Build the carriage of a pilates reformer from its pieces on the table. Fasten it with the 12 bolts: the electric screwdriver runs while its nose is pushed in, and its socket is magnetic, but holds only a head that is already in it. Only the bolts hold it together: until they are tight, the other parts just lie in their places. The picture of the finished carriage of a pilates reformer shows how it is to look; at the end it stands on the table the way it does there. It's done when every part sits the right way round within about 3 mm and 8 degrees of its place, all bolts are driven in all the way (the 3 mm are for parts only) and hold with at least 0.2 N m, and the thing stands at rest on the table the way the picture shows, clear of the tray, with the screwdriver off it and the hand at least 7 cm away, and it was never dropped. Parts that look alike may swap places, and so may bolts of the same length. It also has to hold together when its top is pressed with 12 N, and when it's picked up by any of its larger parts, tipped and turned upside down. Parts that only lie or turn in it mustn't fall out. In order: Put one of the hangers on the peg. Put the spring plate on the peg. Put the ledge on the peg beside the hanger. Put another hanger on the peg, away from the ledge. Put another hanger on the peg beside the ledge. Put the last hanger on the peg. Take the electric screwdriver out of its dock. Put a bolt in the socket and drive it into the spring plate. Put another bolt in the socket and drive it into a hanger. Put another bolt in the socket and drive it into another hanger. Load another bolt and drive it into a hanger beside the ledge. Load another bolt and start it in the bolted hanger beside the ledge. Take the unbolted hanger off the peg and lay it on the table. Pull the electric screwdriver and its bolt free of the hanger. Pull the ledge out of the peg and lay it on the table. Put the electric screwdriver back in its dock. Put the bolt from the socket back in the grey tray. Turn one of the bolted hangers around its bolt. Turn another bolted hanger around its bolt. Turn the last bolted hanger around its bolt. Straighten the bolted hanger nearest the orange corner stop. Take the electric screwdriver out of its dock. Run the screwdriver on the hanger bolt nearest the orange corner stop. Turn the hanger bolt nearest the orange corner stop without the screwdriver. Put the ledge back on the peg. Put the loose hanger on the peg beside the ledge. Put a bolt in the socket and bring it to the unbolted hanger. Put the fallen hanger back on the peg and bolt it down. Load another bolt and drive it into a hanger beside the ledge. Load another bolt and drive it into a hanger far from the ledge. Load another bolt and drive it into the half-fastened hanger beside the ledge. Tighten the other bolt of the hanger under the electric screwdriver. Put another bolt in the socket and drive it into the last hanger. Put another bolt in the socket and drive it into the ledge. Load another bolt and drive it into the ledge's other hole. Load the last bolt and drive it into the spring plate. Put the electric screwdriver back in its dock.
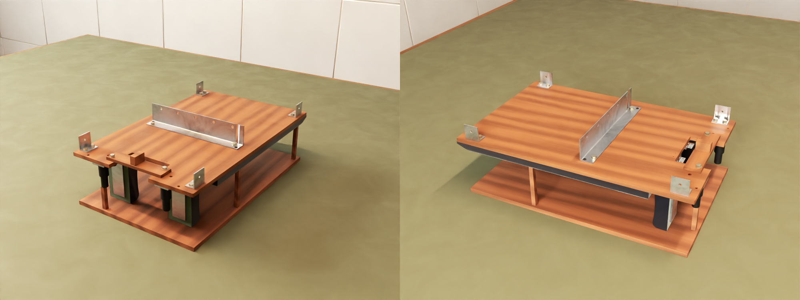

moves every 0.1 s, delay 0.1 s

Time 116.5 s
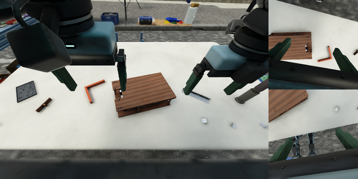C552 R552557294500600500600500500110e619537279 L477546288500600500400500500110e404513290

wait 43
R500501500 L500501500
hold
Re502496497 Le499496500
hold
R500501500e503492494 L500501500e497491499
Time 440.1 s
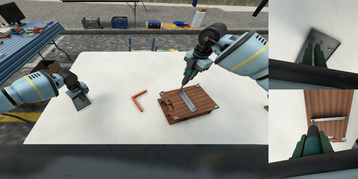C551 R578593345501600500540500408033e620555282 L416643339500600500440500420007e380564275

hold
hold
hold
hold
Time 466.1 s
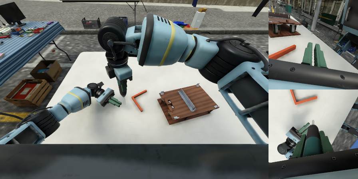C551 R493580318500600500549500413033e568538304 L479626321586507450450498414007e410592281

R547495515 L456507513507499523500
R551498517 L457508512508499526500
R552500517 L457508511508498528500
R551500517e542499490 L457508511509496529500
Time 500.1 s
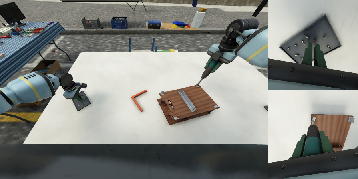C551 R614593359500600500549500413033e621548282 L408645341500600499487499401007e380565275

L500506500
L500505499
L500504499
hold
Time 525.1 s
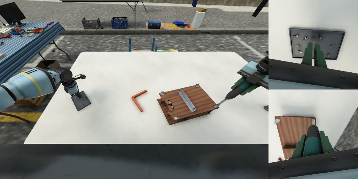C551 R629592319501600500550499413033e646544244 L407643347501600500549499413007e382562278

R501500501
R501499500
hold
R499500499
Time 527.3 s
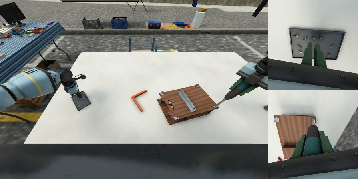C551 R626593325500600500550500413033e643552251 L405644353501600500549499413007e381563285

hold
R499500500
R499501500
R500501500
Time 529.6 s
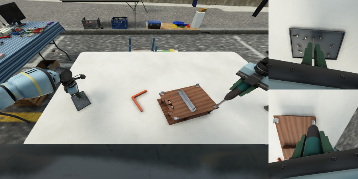C551 R628593318501600500550499413033e645553245 L407643347501600500549499413007e382562278

R500500501
R501499501
hold
R501500500
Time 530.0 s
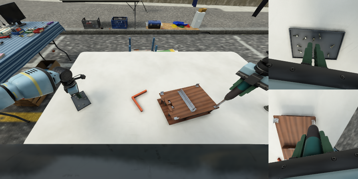C551 R628593318500600499550499413033e645553245 L407643347501600500549499413007e382562278

R501499499
R500499499
R499500499
hold
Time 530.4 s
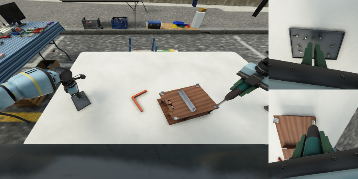C551 R628593318500600500550500413033e645553244 L407643347501600500549499413007e382562278

R499500500
hold
R499500501
hold
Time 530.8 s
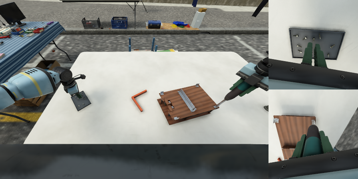C551 R628593318501600500550500413033e645553244 L407643347501600500549499413007e382562278

R500500501
R501500501
hold
R501499500
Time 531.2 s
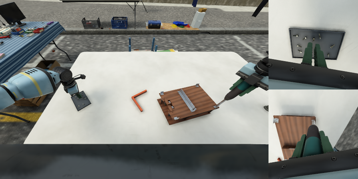C551 R628593318500600499550499413033e645553245 L407643347501600500549499413007e382562278

R500499499
hold
hold
hold
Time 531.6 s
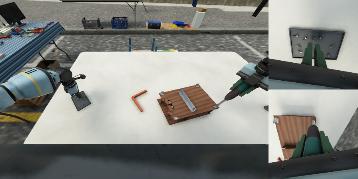C551 R628593318500600500550500413033e645553244 L407643347501600500549499413007e382562278

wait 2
Re498510502
hold
R499500500
R500504500
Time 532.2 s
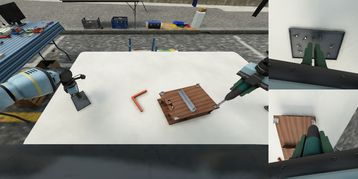C551 R628593318500600500550500413033e645555245 L407643346501600500549499413007e382562278

R500509500
R500510500
R500506501
hold
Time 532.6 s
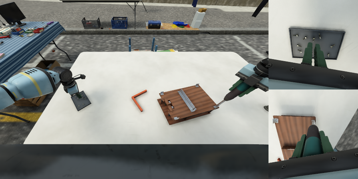C551 R628594318500600500550500413033e645555245 L407643347501600500549499413007e382562278

hold
R500505500
hold
R500505500
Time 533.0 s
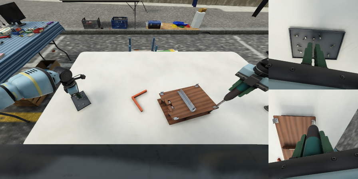C551 R628594318500600500550500413033e645555245 L407643346501600500549499413007e382562278

hold
R500506500
hold
hold
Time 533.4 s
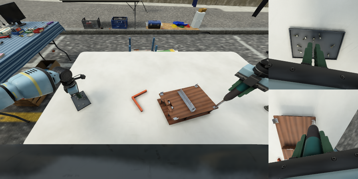C551 R628595318500600500550500413033e645556245 L407643346501600500549499413007e382562278

hold
R501505500
R501506500
R500505499
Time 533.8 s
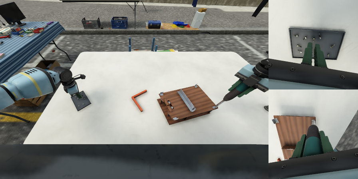C551 R628595318500600500550500413033e645556244 L407643346501600500549499413007e382562278

hold
hold
hold
hold
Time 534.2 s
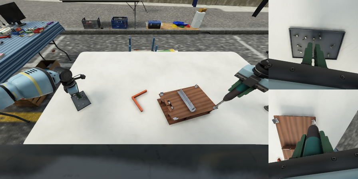C551 R628595318500600501550500413033e645556244 L407643346501600500549499413007e382562278

hold
R500500500
R500495500
R500496500
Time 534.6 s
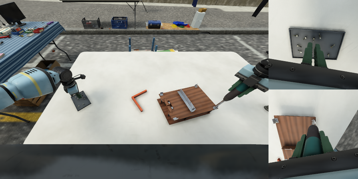C551 R628595318500600500550500413033e645556245 L407643346501600500549499413007e382562278

R500499499
hold
hold
hold
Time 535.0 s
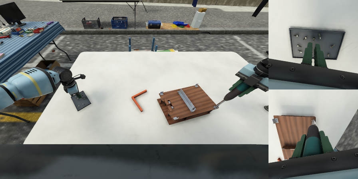C551 R628594318500600500550500413033e645555244 L407643346501600500549499413007e382562278

hold
R500500500
R500499500
hold
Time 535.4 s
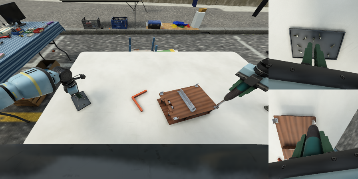C551 R628594318500600500550500413033e645555244 L407643346501600500549499413007e382562278

hold
hold
hold
hold
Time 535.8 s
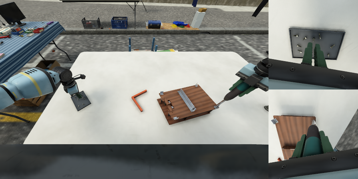C551 R628594318500600500550500413033e645555244 L407643346501600500549499413007e382562278

Re498505501
R500499500
R500496501
R501495501
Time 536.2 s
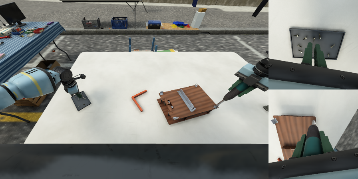C551 R626595325500600500550500413033e642558252 L405644353501600500549499413007e381563285

R500495500
hold
hold
hold
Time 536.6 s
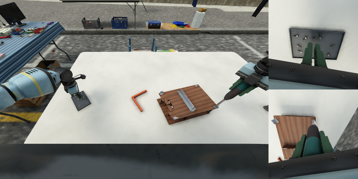C551 R626594325500600500550500413033e642558252 L405644353501600500549499413007e381563285

hold
hold
hold
hold
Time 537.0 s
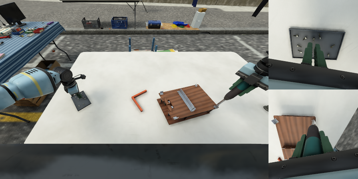C551 R626594325500600500550500413033e642558252 L405644353501600500550499413007e381563285

hold
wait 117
L500501500
L500502500500498500500
L500504500500497500500
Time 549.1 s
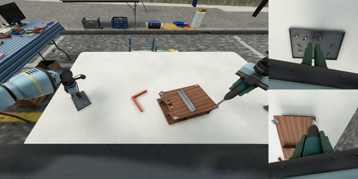C551 R626594325500600500550500413033e642558252 L405645353501600500550499414007e381563285

L500505500500496500500
L500505500500495500500
L500505500500496500500
L500506500500497500500
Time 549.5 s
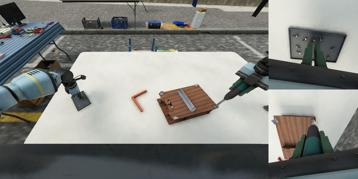C551 R626594325500600500550500413033e642558252 L405647353501600499556499417007e381564285

L500506500
L499505500
L499504500
L499503499
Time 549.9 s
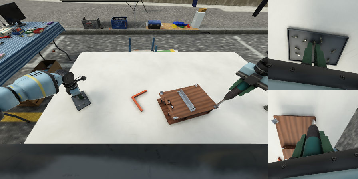C551 R626594325500600500550500413033e642558252 L405649353501600499557499418007e382565285

L500502499
L500502499
L500502500
hold
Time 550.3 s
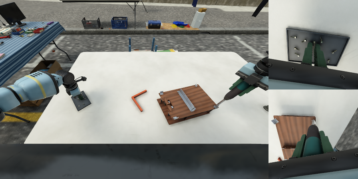C551 R626594325500600500550500413033e642558252 L404650353501600499557499418007e382566285

L500501500
L500502500
hold
L500500500
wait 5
L500500500500500500497
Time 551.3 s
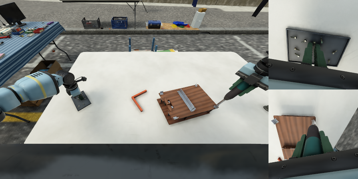C551 R626594325500600500550500413033e642558252 L405650353501600499557499418007e382566285

hold
hold
hold
L500500500500500500497
hold
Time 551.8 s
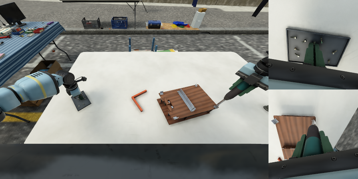C551 R626594325500600500550500413033e642558252 L405650353501600499557499418002e382566285

hold
L500500500500500500505
hold
hold
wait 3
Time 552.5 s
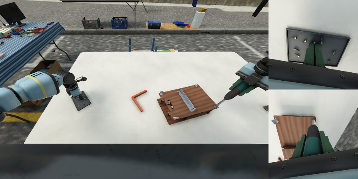C551 R626594325500600500550500413033e642558252 L405650353501600499557499418002e382566285

hold
hold
R500496500 L500496499
R500493500 L500491499
R500489500 L506485498499501498500
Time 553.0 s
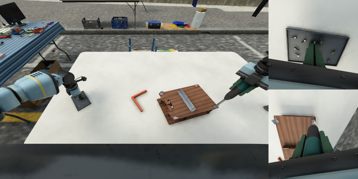C551 R626592325500600500550500413033e642557252 L405648353501600499557499418002e382565285

R500487499 L514481495498504495500
R499487500 L527482491496508491500
R496489500e500495503 L538486487493512486500
R486490500 L544491485492515482500
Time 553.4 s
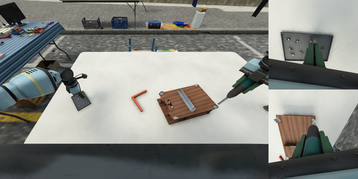C551 R625587325500600500550500413033e642556254 L418641348516598491543485411002e381564285

R474491500e498495507 L544492485493517479500
R461493500e496495512 L543492484493518477500
R453494500e495494516 L541492485494517476500
R449496499e493494520 L540493485496516475500
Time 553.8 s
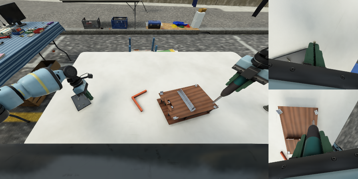C551 R607585325501600500550500413033e640554259 L436638342543586474511467406002e384568287

R448495499e490494523 L540491486497516473500
R447494500e488491524 L539490486499515472500
R447495500e486490527 L539491486500514472500
R447496499e484489528 L539491486500513472500
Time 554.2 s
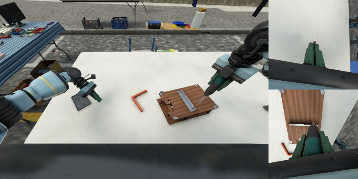C551 R587583325501600500550500413033e635551269 L451633337565566463480467408002e390576287

R447497498e481490529 L539491486501511472500
R448495499e478488530 L540487487503509472500
R448497498e476489530 L541490486503508473500
R447497499e473488531 L541490486503506474500
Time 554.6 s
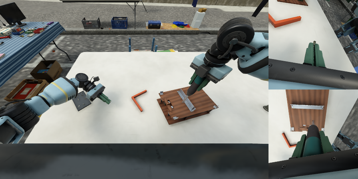C551 R565583325501600500550500413033e626547283 L468630330580537453456484412002e399585288

R447495499 L540489486503504477500
R448496499e465493530 L535493486502503483500
R448494499e464485527 L529495488501502489500
R448495499 L519499491501500495500
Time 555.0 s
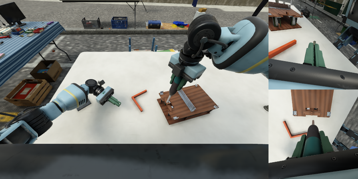C551 R541580318501600500550500413033e613541289 L486625318585515449449500414002e407592280

R447496499e458490524 L510501494500500498500
R446496499 L504501498
R446496499 L503501499500500500500
R447497500
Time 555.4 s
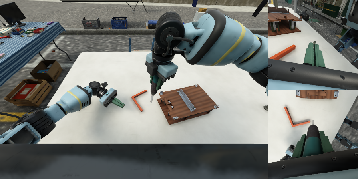C551 R516580324501600500550500413033e592538305 L487626323585515450449500414002e406594286

R448496500
R449496499
R450496499
R457499499
